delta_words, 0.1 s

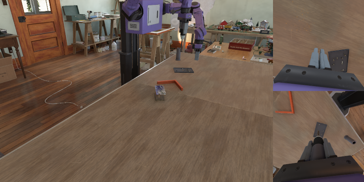R 328 217 1375, 1 100 5, -38 -4 92, 34. L 489 450 1491, 0 100 0, -40 0 -92, 8. Base. Camera 524, 0 45 89, 100 0 0

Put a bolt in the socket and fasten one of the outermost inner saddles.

R left 5 up 3 near 25 tipnear 1 cw 10 tipleft 1 close 33 L left 38 down 5 near 30 ccw 11 open 1 B500500500
